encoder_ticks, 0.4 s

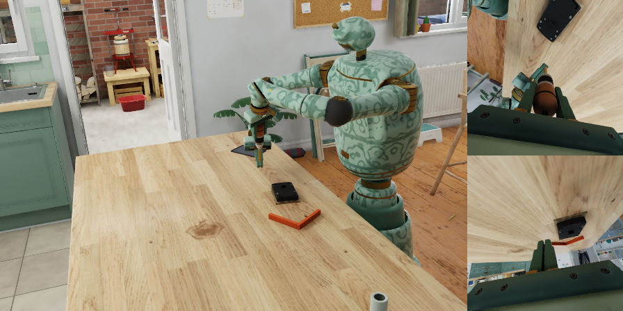R joints 84 46 -96 106 101 -36 -15, 509 -67 847, 19 71 -68, -97 26 0, 2. L joints 103 22 -83 82 138 -95 13, 534 9 1008, -11 -43 -90, 95 21 -22, 34. Torso joints 260. Base. Camera 1096 1550 1566, -26 -89 -37, -95 31 -6
3007,2572,955,3250,3197,1644,1874,2,3225,2296,1103,2979,3617,970,2195,34,260,0,0,2048

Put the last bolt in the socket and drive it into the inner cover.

3007,2572,955,3250,3197,1644,1875,0,3214,2302,1103,2987,3606,979,2191,0,260,0,0,2048
